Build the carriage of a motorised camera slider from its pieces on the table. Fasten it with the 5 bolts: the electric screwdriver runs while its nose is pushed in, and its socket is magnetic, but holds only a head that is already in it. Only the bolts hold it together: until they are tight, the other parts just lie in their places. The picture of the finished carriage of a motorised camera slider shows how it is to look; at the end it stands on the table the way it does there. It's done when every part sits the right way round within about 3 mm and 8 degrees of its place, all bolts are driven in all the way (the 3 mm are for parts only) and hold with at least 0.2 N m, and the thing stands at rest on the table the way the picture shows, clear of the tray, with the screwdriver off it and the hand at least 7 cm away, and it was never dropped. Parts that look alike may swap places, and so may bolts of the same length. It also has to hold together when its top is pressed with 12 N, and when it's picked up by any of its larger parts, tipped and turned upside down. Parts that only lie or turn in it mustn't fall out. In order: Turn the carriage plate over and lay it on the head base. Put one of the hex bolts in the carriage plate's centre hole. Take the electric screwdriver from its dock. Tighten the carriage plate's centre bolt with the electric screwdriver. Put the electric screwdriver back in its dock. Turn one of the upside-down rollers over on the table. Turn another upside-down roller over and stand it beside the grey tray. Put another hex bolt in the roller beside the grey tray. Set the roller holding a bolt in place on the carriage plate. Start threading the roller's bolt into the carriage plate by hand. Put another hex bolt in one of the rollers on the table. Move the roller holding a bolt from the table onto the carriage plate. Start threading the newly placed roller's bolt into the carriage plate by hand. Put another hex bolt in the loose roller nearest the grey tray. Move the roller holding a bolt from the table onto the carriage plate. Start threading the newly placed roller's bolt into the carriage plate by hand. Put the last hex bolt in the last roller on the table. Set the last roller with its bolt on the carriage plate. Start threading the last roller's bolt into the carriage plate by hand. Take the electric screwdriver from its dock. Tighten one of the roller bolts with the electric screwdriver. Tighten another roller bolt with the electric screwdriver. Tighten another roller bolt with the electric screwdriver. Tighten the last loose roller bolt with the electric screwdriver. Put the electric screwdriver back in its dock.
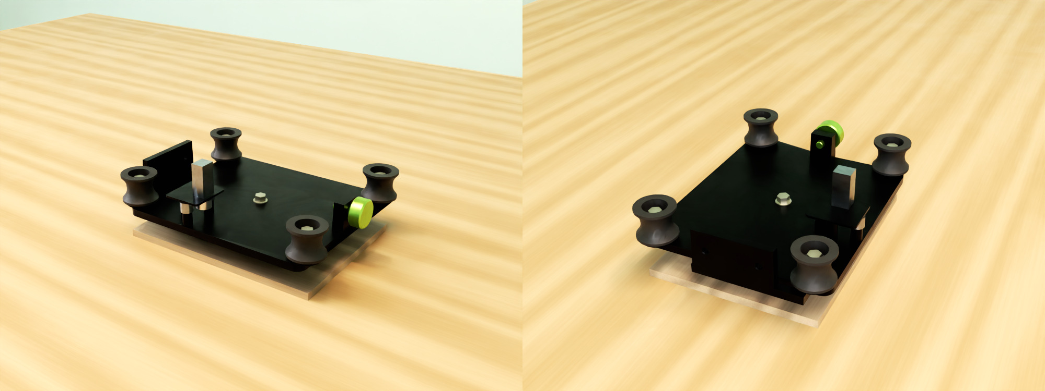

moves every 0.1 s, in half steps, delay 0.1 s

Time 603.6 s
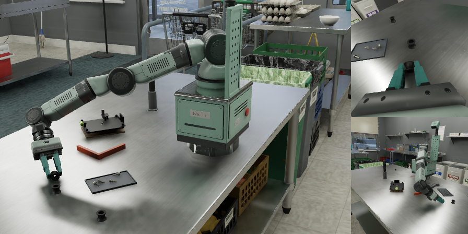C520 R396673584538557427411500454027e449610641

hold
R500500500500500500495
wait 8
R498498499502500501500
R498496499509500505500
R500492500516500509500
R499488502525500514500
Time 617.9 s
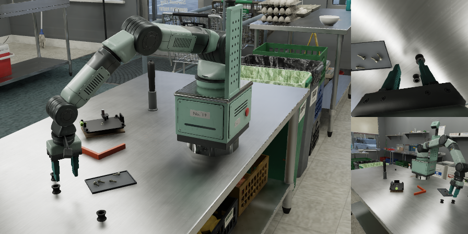C520 R413664563495600508415500447048e470557596

R544492451467496478500
R545490449467494478500
R543490448467494478500
R543492448468494476500
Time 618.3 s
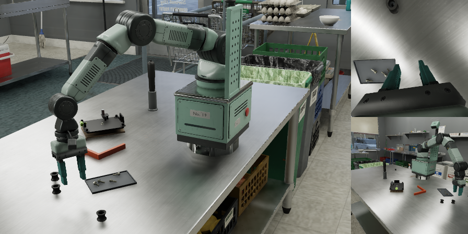C520 R422663553511598485417500444048e465555603

R542494450468494476500
R542496450468494476500
R542494452468494476500
R542494450468494476500
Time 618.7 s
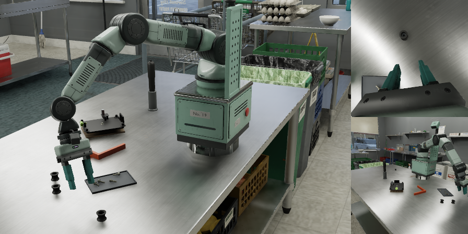C520 R430661542527589464420501440048e459559609

R542494450468496476500
R542494450468494476500
R542494450470494476500
R540500451471494477500
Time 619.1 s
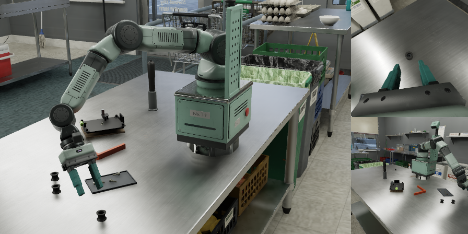C520 R439660532543573447423500437048e455569613

R541510454473496477500
R525522472482498484500
R514530488
R502524499497500497500
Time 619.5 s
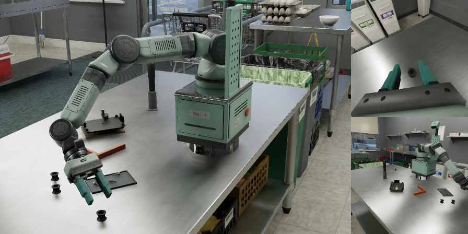C520 R445663524553558438424500435048e454581613

R502512501
hold
hold
hold
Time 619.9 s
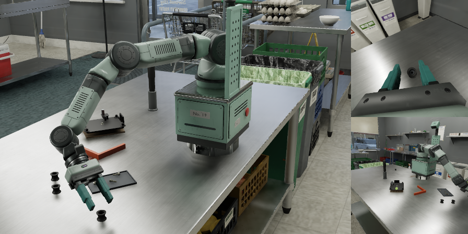C520 R446665524554557438424500435048e454582613

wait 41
R500500500500500500495
R498508501
R495520503
R495528503500500500496
R498532501
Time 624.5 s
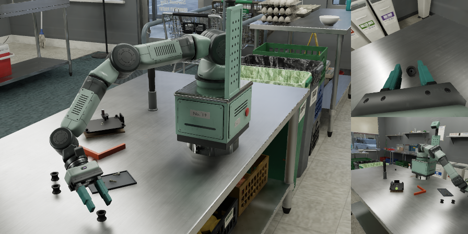C520 R445668525554557438424500435040e454586612

R498528499
R500522500
R500514500
hold
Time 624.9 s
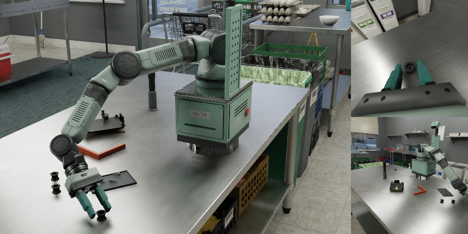C520 R445673525554557438424500435040e455590612

hold
R500500500500500500495
hold
hold
R500500500500500500505
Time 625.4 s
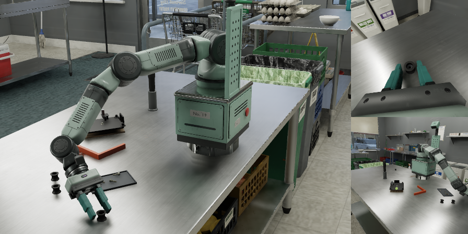C520 R445673525554557438424500435035e455591612

R500500500500500500505
R500500500500500500505
R500500500500500500505
R500500500500500500505
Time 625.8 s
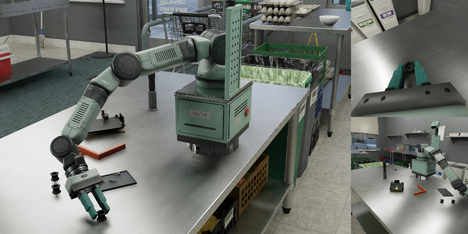C520 R445673525554557438424500435027e455591612

R500500500500500500505
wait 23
Re494508513
Re489514522
Re489518524
R500498500501500502500e493508517
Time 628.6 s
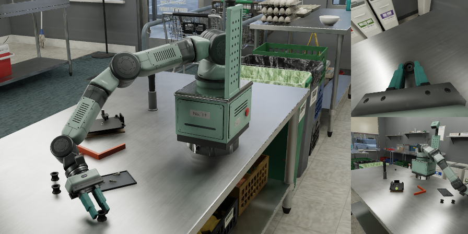C520 R445673525553557438424500435027e454593615

R500494500507500506500
R502492501515500513500
R503490505521500519500
R503490509527500523500
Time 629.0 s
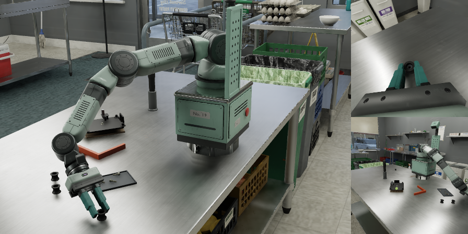C520 R445672525550565442424500435027e453586614

R504492516529500523500
R507496519529500523500
R508498523528500525500
R509500526530498526500
